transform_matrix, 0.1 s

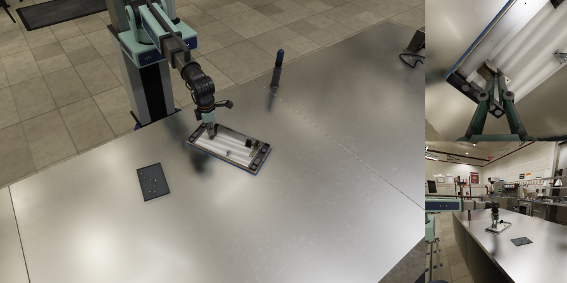R 666 -39 802, 5 10 -99, 96 -29 2, 6. Base. Camera 1359 -471 1647, -56 36 -74, 55 84 -1
matrix: 0.290 0.956 0.051 0.666 0.951 -0.294 0.097 -0.039 0.108 0.021 -0.994 0.802; gripper: 0.006
base: 0.000 0.000 0.000

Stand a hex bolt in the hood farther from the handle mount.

matrix: 0.291 0.955 0.052 0.666 0.951 -0.294 0.097 -0.039 0.108 0.021 -0.994 0.800; gripper: 0.007
